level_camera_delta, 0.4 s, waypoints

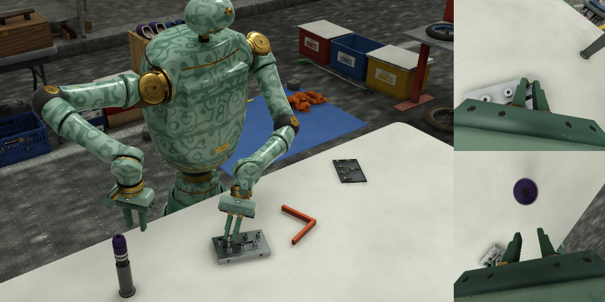R -263 938 1098, 0 100 0, -94 0 34, 32. L -4 1061 1182, -26 63 -73, -96 -7 28, 13. Base. Camera 1132, -1 54 84, 100 1 0

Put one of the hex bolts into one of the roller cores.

R500500500 L501507500500500500487 B500500500
